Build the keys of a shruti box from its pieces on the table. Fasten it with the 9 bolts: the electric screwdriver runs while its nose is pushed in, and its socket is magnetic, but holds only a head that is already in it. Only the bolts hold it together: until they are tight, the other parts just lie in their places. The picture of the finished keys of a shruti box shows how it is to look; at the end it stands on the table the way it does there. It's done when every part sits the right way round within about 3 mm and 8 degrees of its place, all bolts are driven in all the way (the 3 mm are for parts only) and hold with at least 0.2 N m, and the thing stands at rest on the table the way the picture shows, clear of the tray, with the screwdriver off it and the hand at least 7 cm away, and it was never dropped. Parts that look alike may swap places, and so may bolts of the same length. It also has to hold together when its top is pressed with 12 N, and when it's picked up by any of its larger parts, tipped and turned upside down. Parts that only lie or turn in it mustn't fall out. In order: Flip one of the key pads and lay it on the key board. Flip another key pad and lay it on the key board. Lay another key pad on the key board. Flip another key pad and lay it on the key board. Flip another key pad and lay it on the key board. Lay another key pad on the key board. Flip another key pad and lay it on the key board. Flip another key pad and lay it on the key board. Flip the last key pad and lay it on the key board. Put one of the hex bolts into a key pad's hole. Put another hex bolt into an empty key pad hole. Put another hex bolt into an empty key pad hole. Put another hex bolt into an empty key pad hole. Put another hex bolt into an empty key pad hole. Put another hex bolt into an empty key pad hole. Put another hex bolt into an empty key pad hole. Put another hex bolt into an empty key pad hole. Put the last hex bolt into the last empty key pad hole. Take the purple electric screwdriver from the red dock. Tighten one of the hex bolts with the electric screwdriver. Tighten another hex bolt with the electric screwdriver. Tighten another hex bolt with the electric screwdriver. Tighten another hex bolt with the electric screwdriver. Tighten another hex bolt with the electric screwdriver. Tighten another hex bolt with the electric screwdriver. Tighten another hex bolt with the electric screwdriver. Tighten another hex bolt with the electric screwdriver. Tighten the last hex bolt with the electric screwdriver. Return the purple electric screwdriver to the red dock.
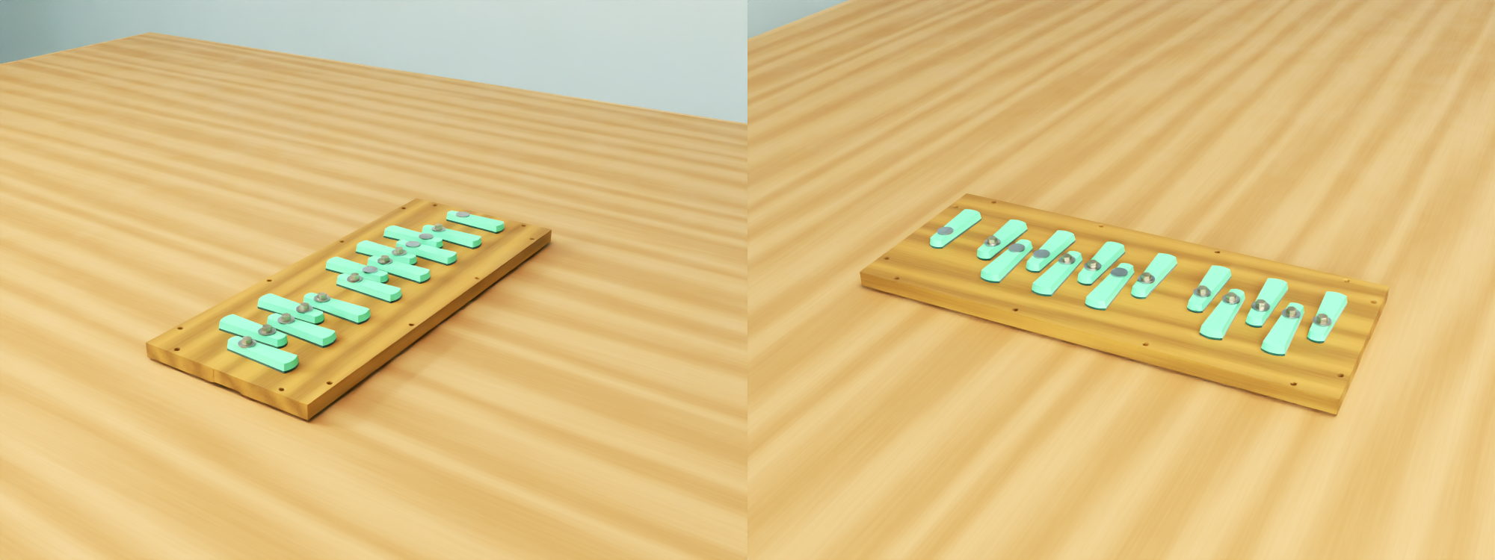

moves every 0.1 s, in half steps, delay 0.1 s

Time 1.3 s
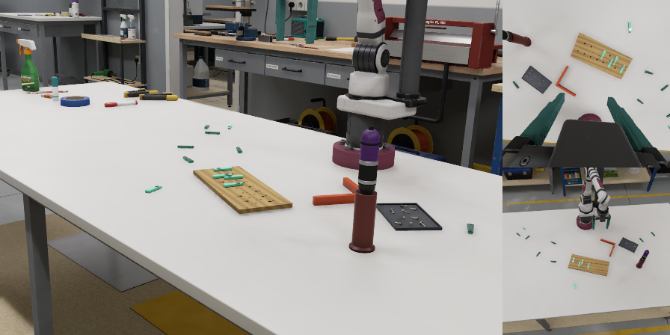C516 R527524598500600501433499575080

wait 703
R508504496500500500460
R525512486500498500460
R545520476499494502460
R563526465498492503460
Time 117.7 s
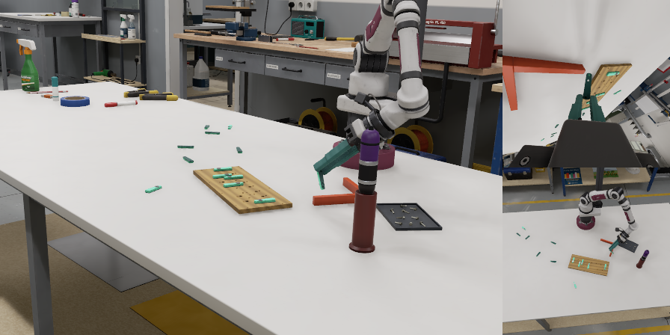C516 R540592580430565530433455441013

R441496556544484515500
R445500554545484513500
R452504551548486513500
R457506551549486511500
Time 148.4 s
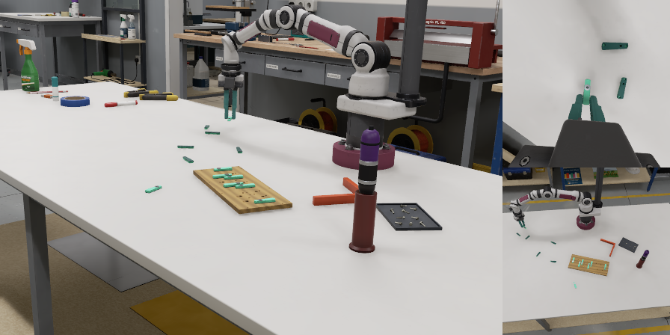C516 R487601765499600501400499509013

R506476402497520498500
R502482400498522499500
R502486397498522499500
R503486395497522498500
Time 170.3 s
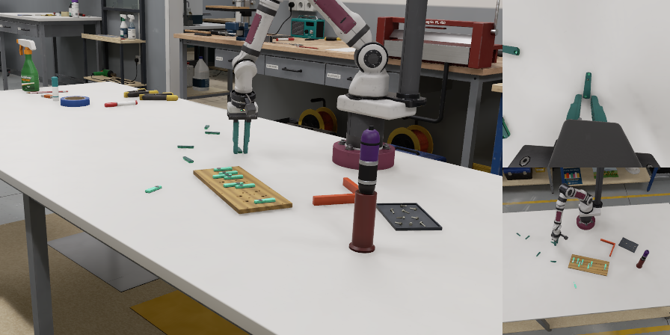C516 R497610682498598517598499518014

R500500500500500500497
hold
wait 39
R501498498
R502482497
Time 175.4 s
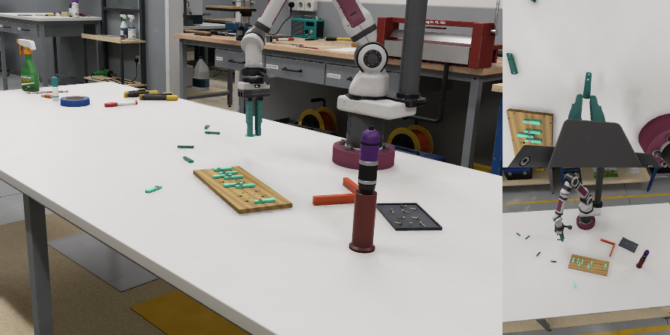C516 R508594667505600492588499547013

R537484440470468483500
R539488437470470480500
R539490434472472477500
R539492434473474475500
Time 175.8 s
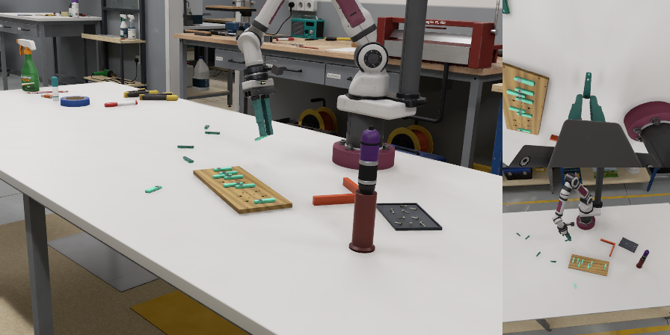C516 R516590654522594475575499566013

R539492437473474475500
R541494438476476475500
R542498437477478473500
R542498437479478472500
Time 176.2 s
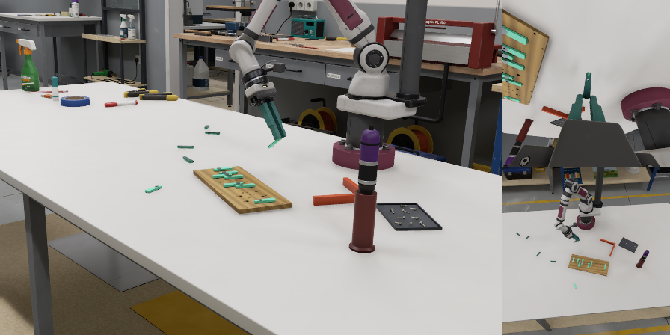C516 R525589640545583467561499579013

R540498440479478472500
R540498440479480472500
R542500437481482471500
R541504438483484470500
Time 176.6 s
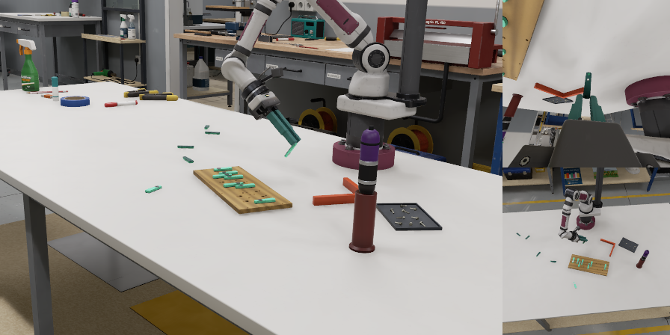C516 R535588627566566465547499588013

R538506439484484468500
R539508437484486468500
R541510435485490469500
R538512436487492468500
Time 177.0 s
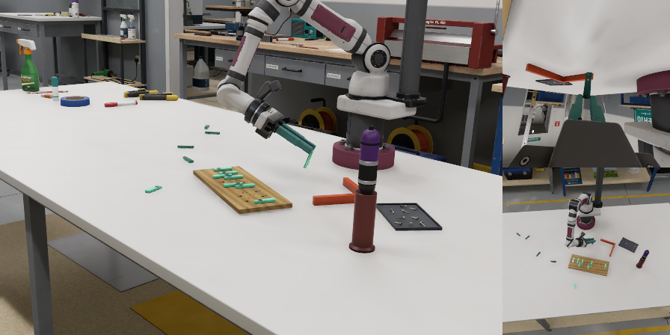C516 R544590614584545469535499594013

R534516438488492469500
R517524453489494474500
R497528470492498481500
R477524490496500489500
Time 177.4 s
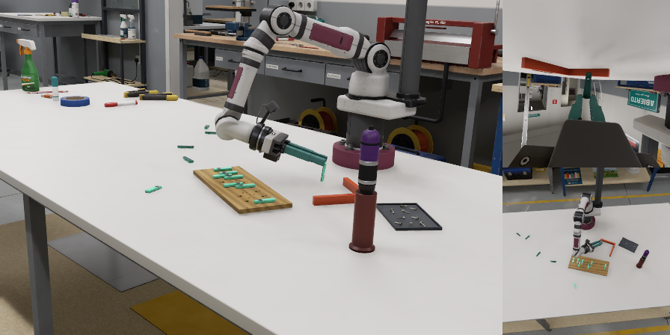C516 R549593603592526472529499596013

R462518507
R456516515502502504500
R458514516503502510500
R465512514506500519500
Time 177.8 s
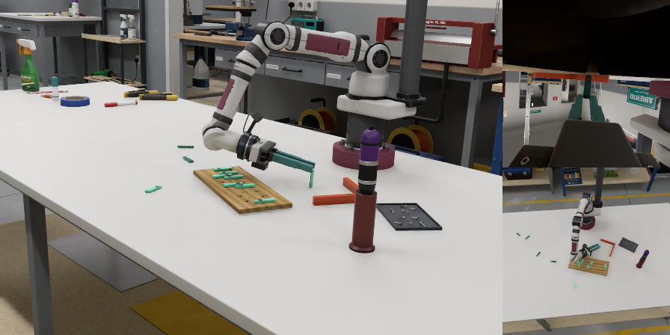C516 R541598603593523472529500596013

R473512510510500527500
R478512506511500533500
R481512506512500534500
R482512507512500534500
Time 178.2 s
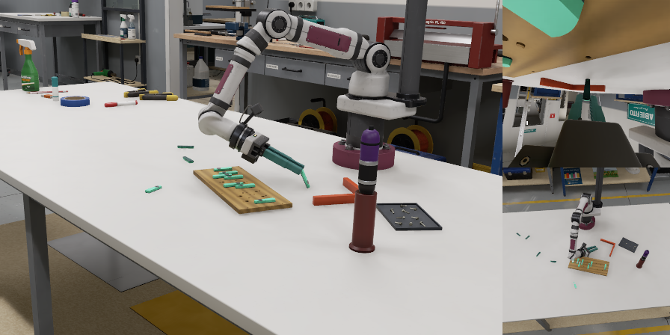C516 R535600605586543474529500596013

R482510507511500536500
R484508505511500536500
R485506506512500534500
R486508505512500534500
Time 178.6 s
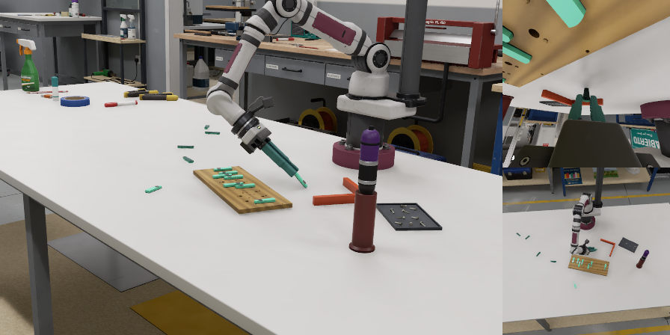C516 R531602607572566478530500596013

R486510505512498534500
R486510505512498534500
R488510503512500534500
R488510503511500536500
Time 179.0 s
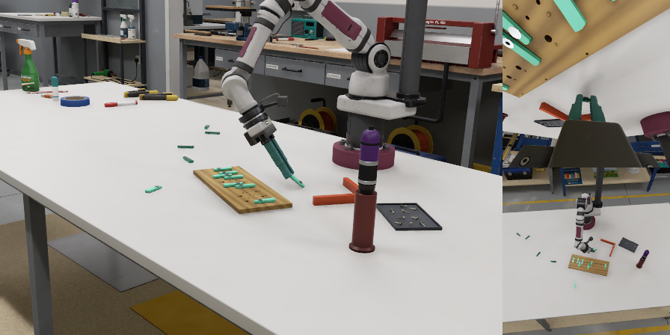C516 R528604608552584485529500596013

R488510503511500536500
R489512504512500534500
R490512503512500534500
R490512503512500531500
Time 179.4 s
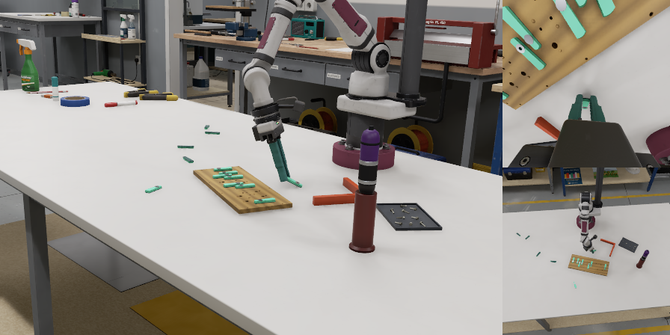C516 R526607608528596492530500596013

R492510504510500527500
R493508502508500523500
R496508502507500520500
R496508502505500516500
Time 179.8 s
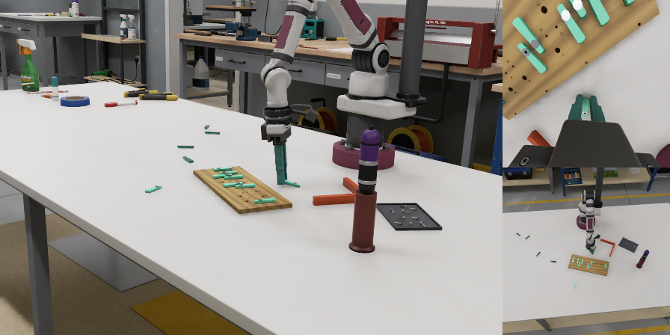C516 R524609609508600498530499595013

R497506500503500512504
R500504500502500507500
R500502500
hold
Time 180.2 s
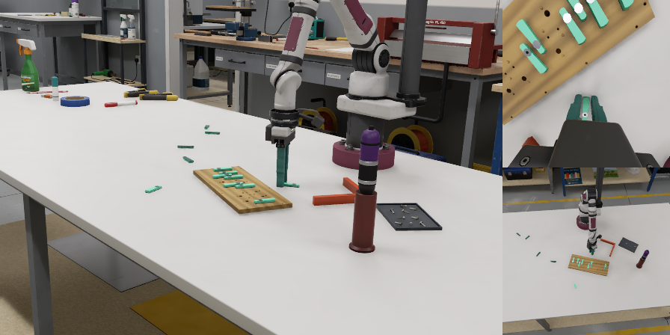C516 R524610609500600500530500595017

R500500500500500500497
hold
R500500500500500500497
hold
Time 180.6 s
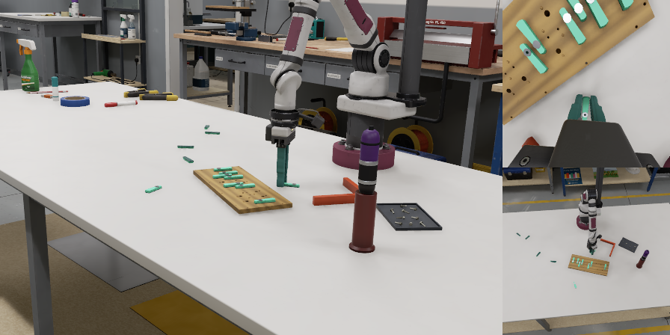C516 R524610609500600500530500595013

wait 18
R500498500500500500496
R500490500
R500480500
R500468497500498500500
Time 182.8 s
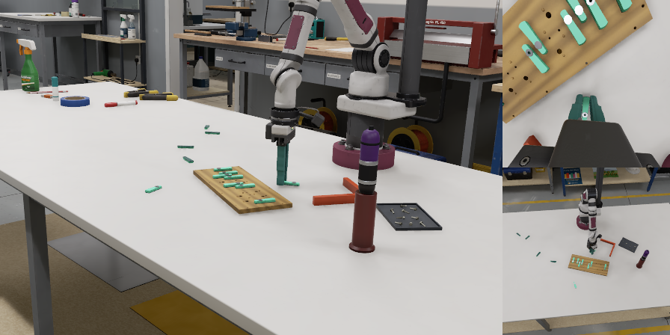C516 R524609609500600500530500595013

R493458490500492500500
R473450470501480498500
R453452450501468498500
R440466433498458499500
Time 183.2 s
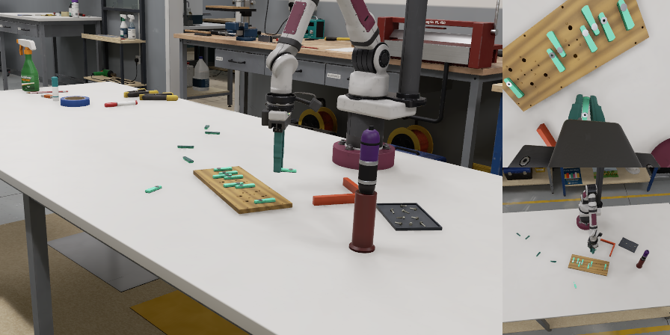C516 R521600606500600500522499597013

R436484422497452500500
R434498418496450502500
R432510420496452502500
R438524429497456500500
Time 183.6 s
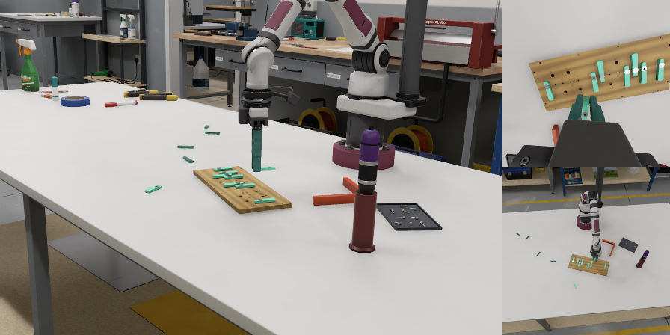C516 R506596587501600501484500599013

R450538443496462502500
R472544464496478502500
R489540482498492503500
R498524493
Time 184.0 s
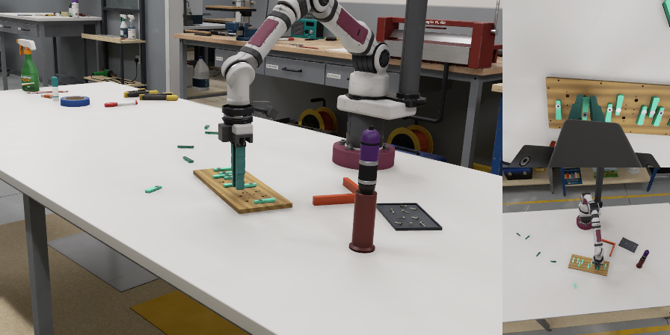C516 R498603577502600500463501593013

R498508499
hold
hold
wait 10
R500504500
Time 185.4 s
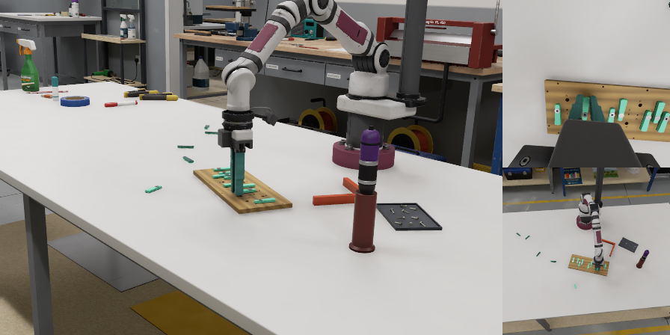C516 R497606577500600499462501593013

R500508500
R500506500
hold
R501502498
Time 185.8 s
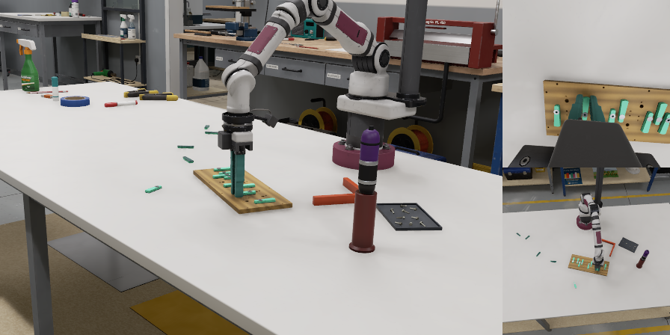C516 R498607577501600499462501593013

R501504498
R500504500
R500504500500500500514
R500504500500500500511
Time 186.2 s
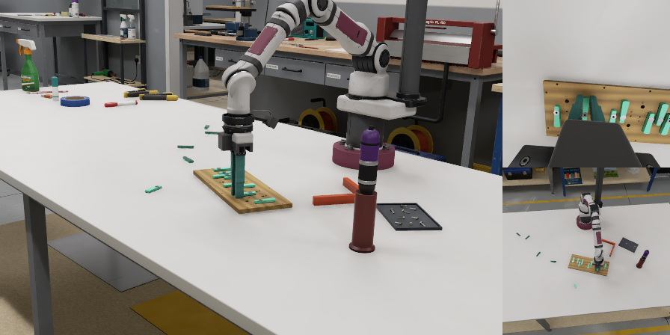C516 R498607577501600499462501593013

hold
R499504502
hold
hold
hold
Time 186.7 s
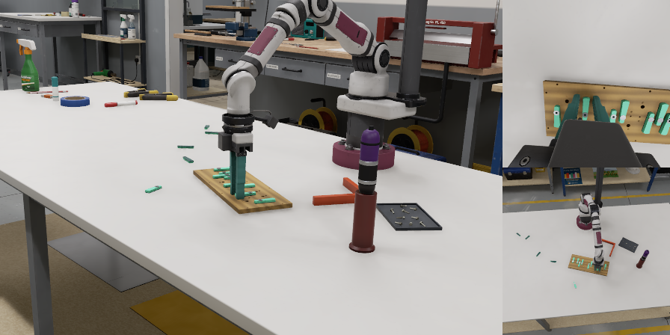C516 R498607576501600500462500593024

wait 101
R500502500
R500494500
R499482502
R497470508500502500500
R494462518500508500500
R483460540499522502500
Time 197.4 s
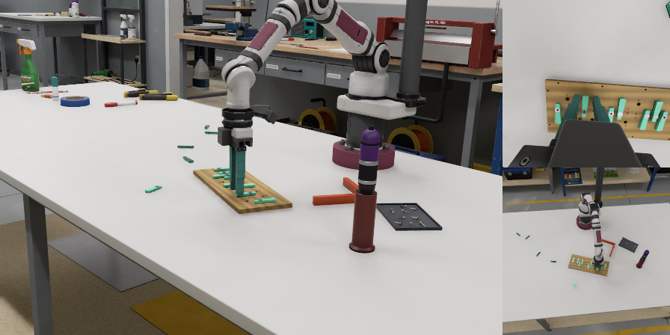C516 R497605577500600499462501593024

R472462561499534504500
R467468578501542506500
R466476587501546506500
R466484589502548504500
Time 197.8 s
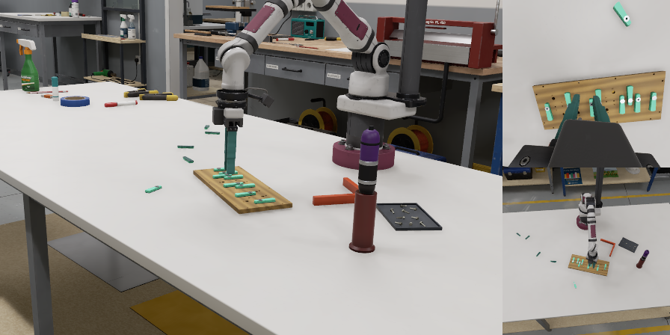C516 R492595589497600498485501599024

R466492592504550505500
R465500591504550505500
R462504591504550505500
R461504593505550506500
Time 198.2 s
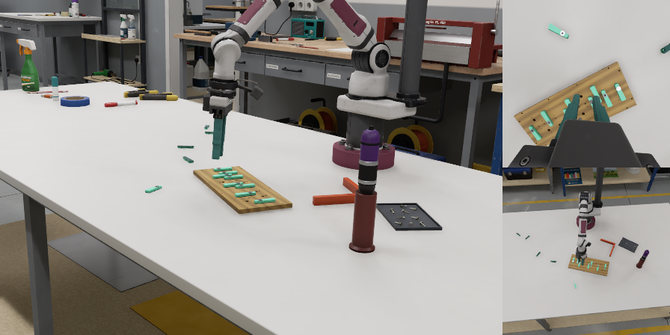C516 R484593609493600500522501598024

R462502594505548506500
R462508594506548505500
R460516590506550505500
R462520589506550505500
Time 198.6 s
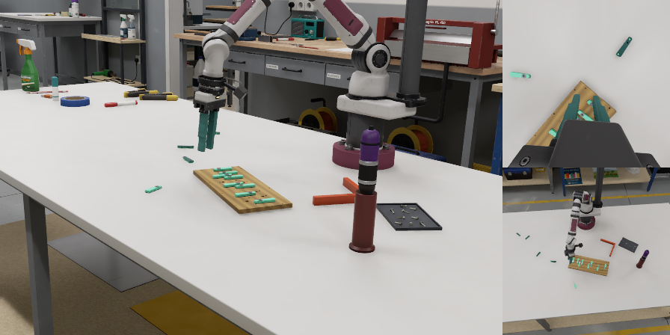C516 R475594629491599506556500583024

R464524588506546505500
R472534579506540505500
R479542564508532503500
R487542540506520502500
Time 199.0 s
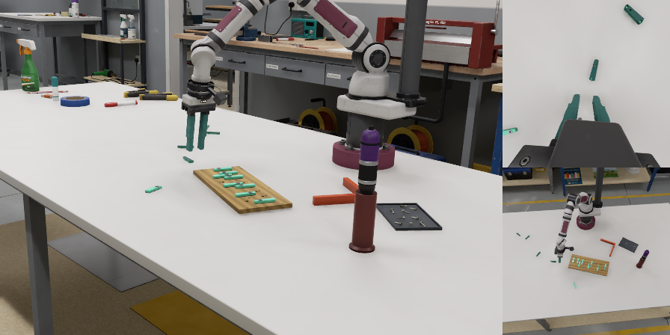C516 R467600647491599512581500559024

R491538518503510502500
R495524506
hold
R500502500
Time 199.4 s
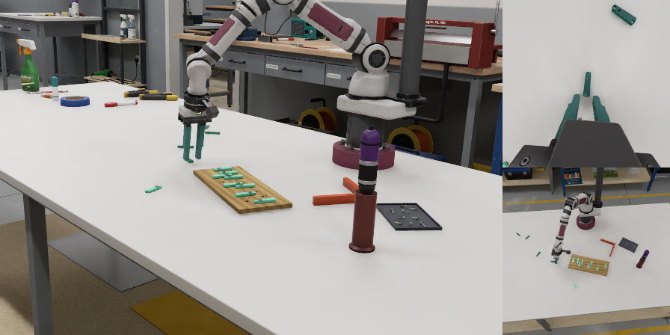C516 R465608653492598515586499551024

hold
hold
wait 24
R499506502
R499510502
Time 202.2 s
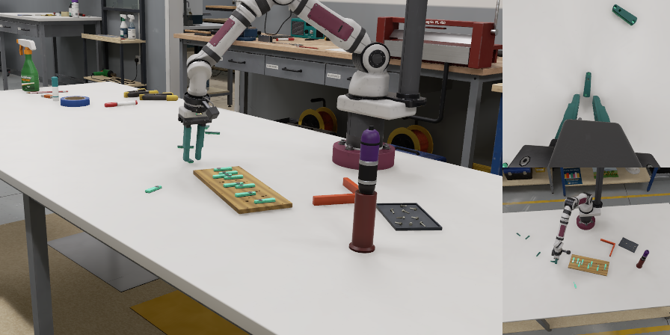C516 R465608653491598516586499551024

R502508501
R502504501500500500497
R500502500500500500496
R498502499500500500508
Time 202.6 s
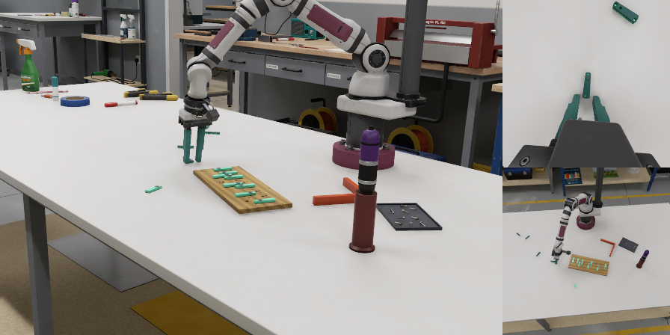C516 R465609653492598516586499551024

R498502499500500500497
hold
hold
R500500500499500502497
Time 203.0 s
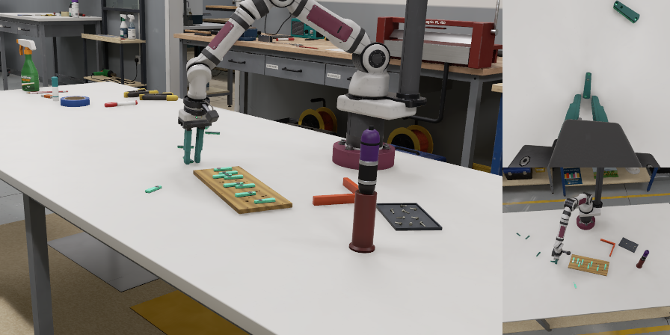C516 R465610653492598516586499551017

hold
R500500500500500500497
hold
hold
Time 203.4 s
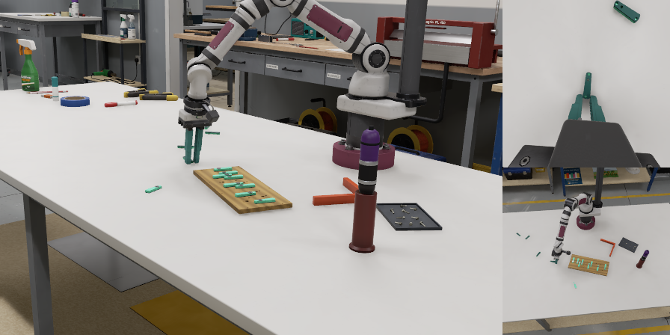C516 R465610653491598515586500551013

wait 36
R503486500498500499500
R507466498497500498500
R517450488492498494500
R530442473484496491500
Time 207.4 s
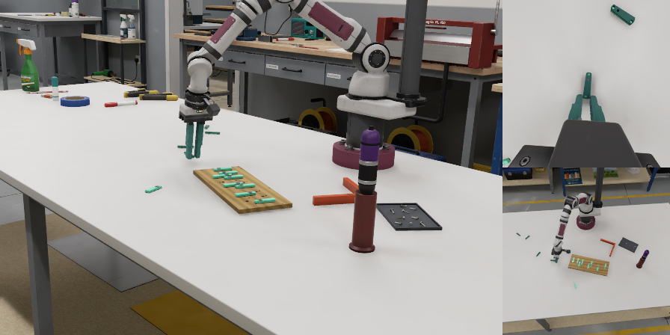C516 R466605653492599513586500551013

R543446459478496486500
R553458449473496483500
R559470444470496480500
R560478443468496479500
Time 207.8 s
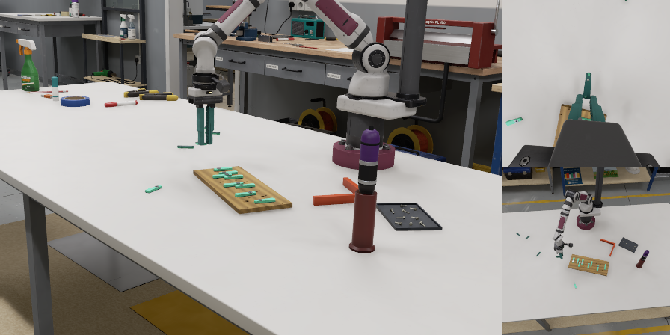C516 R476594643502600497584500554013

R563484442467494478500
R565490443467494478500
R565494443468496479500
R567494443468496479500
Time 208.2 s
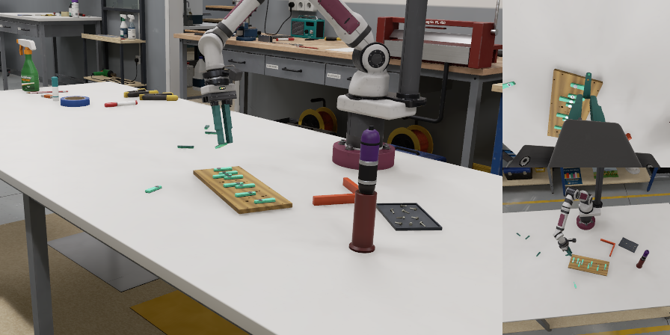C516 R489591633516596477582500557013

R567494443467494478500
R566494442468494476500
R564494441468494476500
R563494442470496477500
